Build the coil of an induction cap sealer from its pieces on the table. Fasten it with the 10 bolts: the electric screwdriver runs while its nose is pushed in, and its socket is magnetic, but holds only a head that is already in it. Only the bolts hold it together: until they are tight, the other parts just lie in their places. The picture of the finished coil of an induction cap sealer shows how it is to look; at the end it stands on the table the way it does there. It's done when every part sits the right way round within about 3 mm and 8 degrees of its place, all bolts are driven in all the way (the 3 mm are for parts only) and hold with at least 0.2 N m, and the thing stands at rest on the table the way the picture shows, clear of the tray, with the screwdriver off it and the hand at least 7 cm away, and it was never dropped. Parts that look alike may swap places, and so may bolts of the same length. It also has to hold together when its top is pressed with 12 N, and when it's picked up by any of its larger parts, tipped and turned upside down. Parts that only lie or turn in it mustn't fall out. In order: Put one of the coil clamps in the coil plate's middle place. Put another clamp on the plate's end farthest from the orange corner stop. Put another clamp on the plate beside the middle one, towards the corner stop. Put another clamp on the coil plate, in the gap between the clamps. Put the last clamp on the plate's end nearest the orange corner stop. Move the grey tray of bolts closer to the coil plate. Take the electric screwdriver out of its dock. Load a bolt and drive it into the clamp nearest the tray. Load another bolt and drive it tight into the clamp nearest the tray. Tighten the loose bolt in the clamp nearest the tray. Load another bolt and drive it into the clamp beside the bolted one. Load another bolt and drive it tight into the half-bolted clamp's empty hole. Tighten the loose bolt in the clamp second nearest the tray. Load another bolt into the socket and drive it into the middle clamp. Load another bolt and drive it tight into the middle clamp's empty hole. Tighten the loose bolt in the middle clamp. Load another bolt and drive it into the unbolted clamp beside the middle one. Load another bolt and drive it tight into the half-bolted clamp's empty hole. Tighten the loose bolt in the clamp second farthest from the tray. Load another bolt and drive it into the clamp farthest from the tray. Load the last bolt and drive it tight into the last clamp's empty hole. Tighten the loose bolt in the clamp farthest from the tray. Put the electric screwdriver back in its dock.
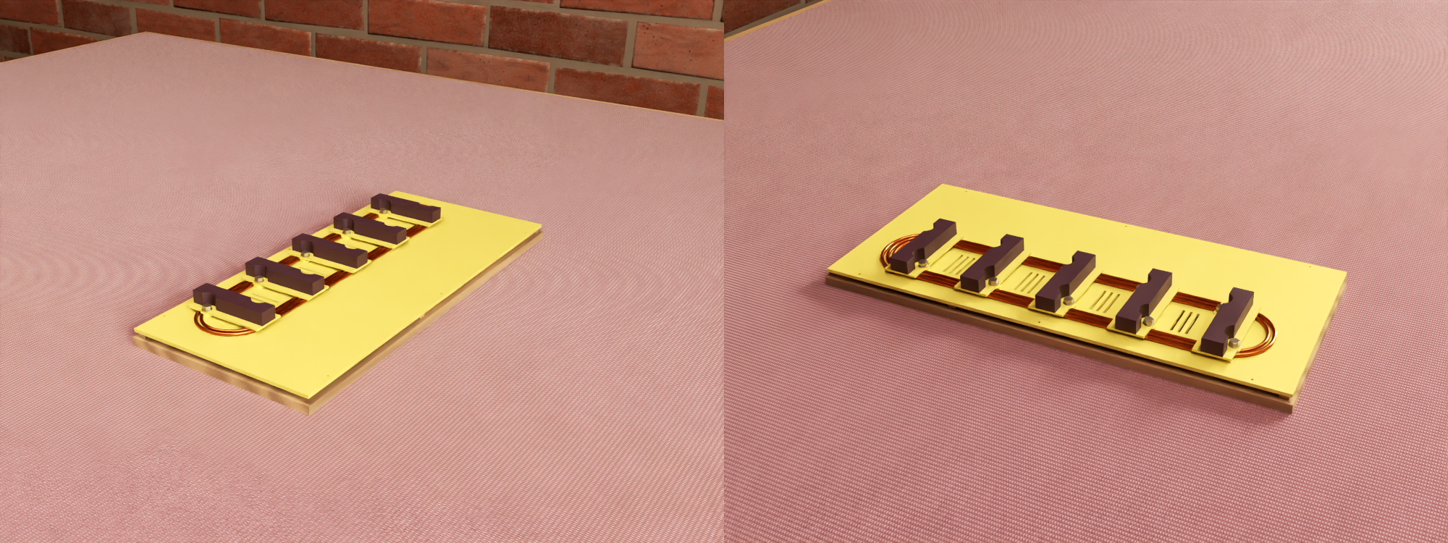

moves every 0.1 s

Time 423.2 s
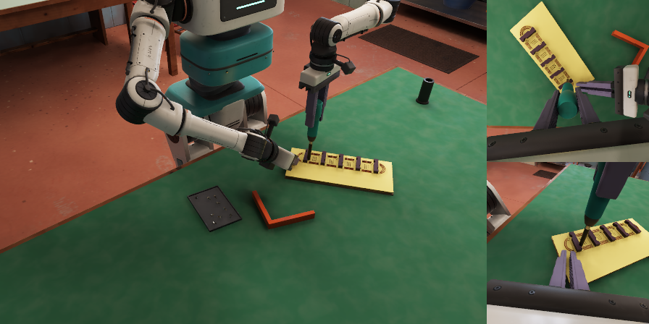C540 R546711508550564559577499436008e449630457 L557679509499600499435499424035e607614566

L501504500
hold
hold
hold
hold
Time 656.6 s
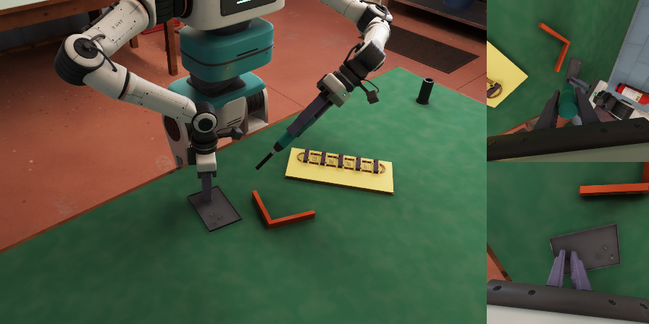C540 R483715469499600500515500401013e420607458 L539669482433570475461438432035e604628571

R492493499500500500497
R491492499
R491492499
R491494499500500500497e486501507
R491497499
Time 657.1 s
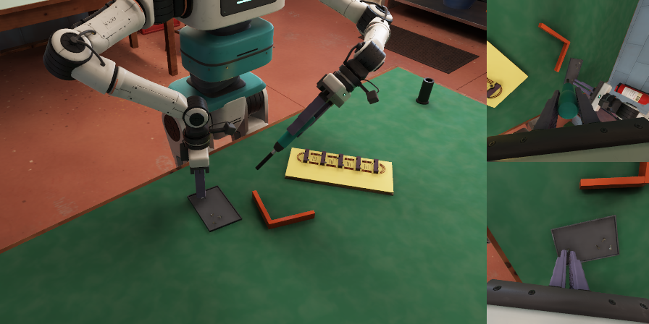C540 R478711468499600500515500401007e413606461 L539669482433570475461438432035e604628571

hold
hold
R500500500
hold
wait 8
R500501500
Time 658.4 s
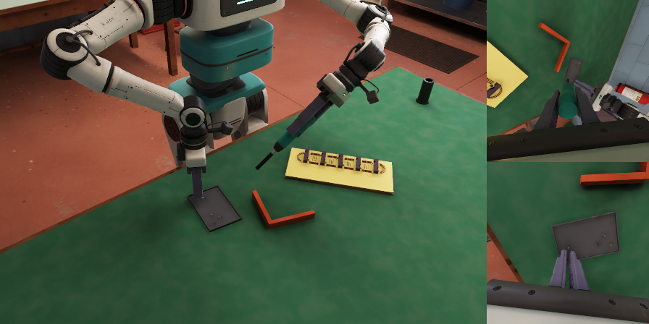C540 R477711468499600500515500401007e412606462 L539669482433570475461438432035e604628571

R501502500
R501504500
R501505501
R501506501
R501507500
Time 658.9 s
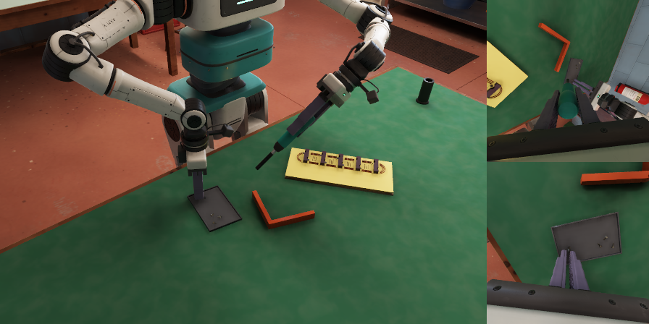C540 R477713468499600500515500401007e413607461 L539669482433570475461438432035e604628571

R501507500
R501505500
R500503500
R500502500
hold
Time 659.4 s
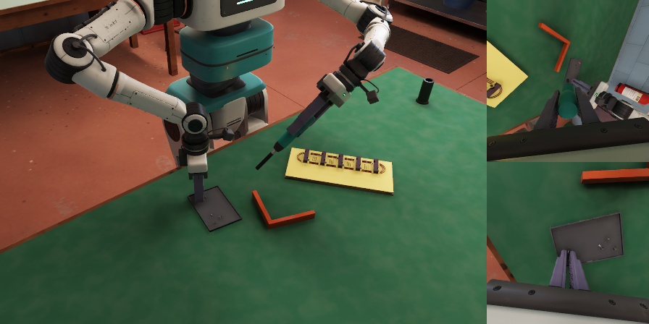C540 R477716468499600500515500401007e414608461 L539669482433570475461438432035e604628571

R501501500500500500497
hold
hold
hold
hold
R500501501500500500497
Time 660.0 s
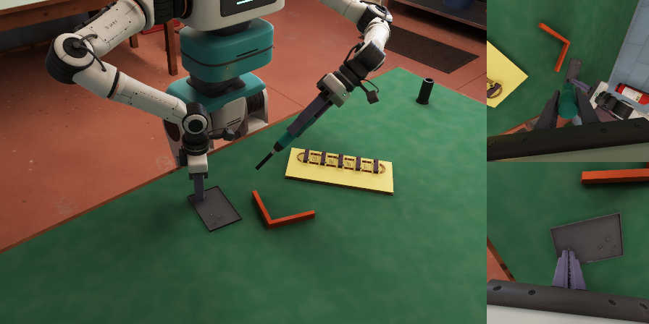C540 R477716468499600500515500401002e415608461 L539669482433570475461438432035e604628571

hold
hold
R500501500500500500505
hold
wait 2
R499498500 L498500500
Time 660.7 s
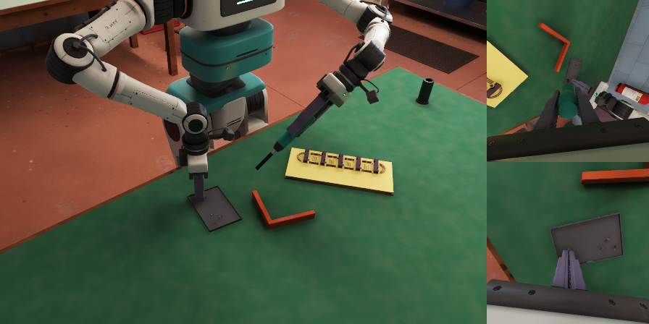C540 R478716468499600500515500401002e415608461 L539669482433570475461438432035e604628571

R500495500 L495500499
R504490500501499496500 L489500497
R510486499501497492500 L485499495
R519482500503494485500 L482499494
R528479501505492478500 L482499495
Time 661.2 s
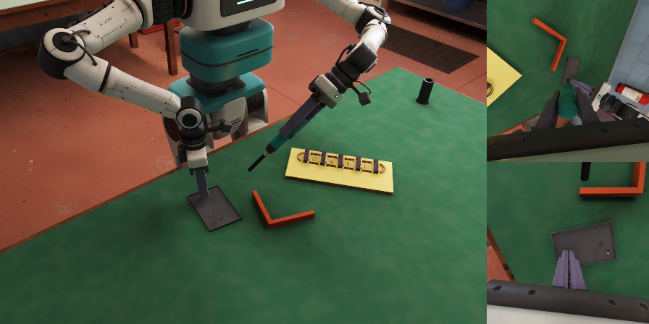C540 R482710468512599503519500402002e408606464 L532669480433570475461438432035e602629568

R532479501506491475500 L484499496
R531481501507490475500 L488499496
R525485500506493480500 L493499497
R517490500503496486500
R509495501501497492500
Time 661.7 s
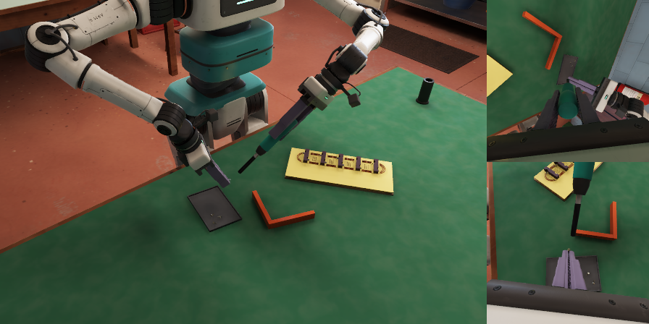C540 R496701469547587517533500406002e400605470 L527670479433570475460438432035e600629565

R503498500
hold
hold
hold
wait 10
L498501500
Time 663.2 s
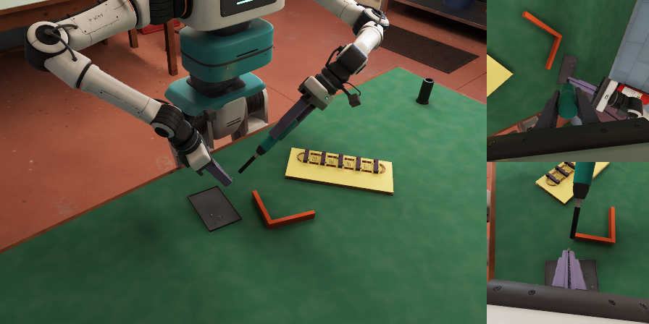C540 R497700469549585518534500406002e400605470 L527669479433570475461438432035e600629565

L496503500
L494505500
L493505500
L493506499
L494505498
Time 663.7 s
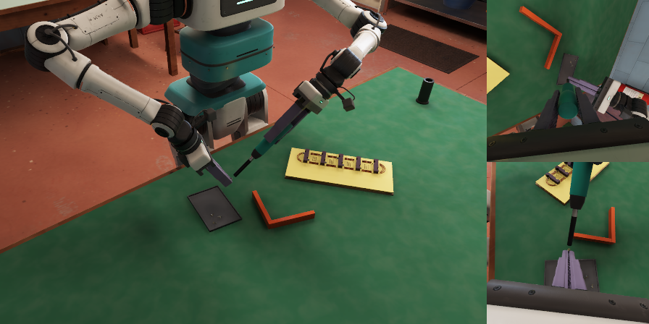C540 R497700469549585518534500406002e400605470 L523673478433570475461438432035e599630564

R500499500 L496503499
L497502499
L498502499
L499501499
R500500500 L499500500
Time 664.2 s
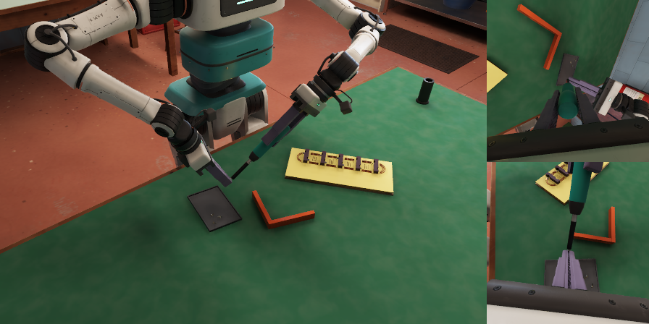C540 R497700469549586518534500406002e400605470 L522674478433570475461438432035e598631563

L498500500
hold
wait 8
L498499500
L497498499
L497498499
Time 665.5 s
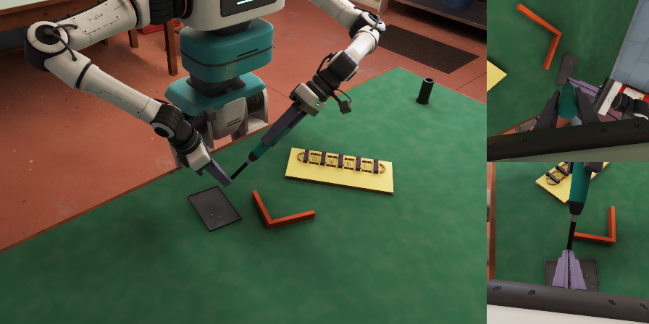C540 R497700469549586518534500406002e400605470 L522674477433570475460438432035e597631563

L498499499
L499500499
L500501499
L500501501
hold
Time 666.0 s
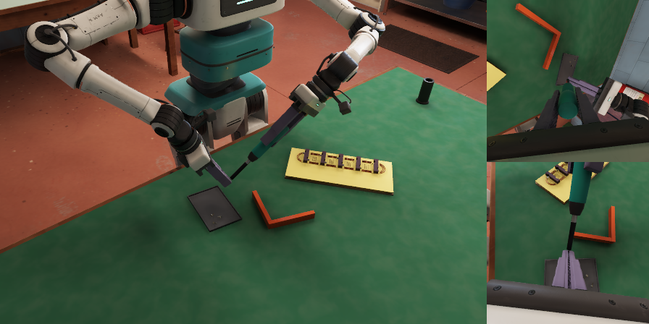C540 R497700469549586517534500406002e400605470 L522674477433570475461438432035e597631563

L498500502
L498500501
L498500499
L498501498
L496502498
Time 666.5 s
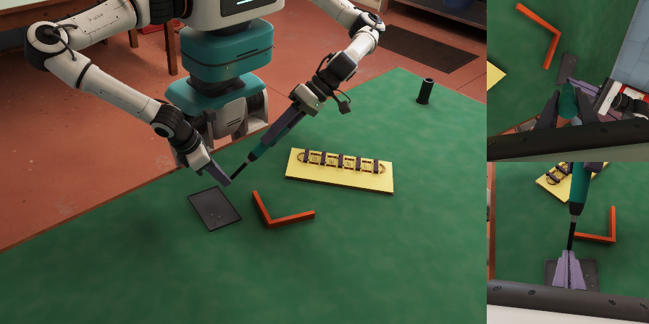C540 R496700469548586517534500406002e400605470 L521674477433570475460439432035e597631563

L495503498
L495503498
hold
L497502499
hold
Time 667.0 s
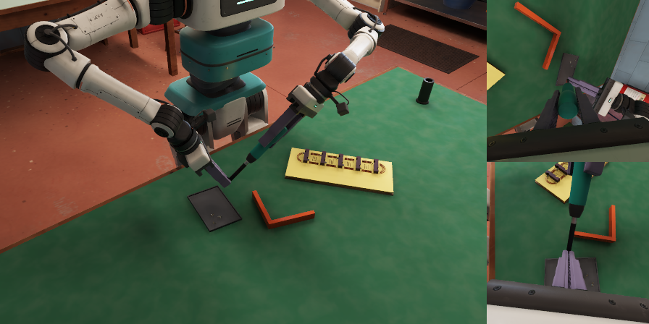C540 R496701469548586517534500406002e400605470 L520675477433571476460439432035e596631562

R503498501501500498500 L497501500
R504498502502500496500
R504498502504500491500
R504498502504499488500 L496500499
R504498501504500486500
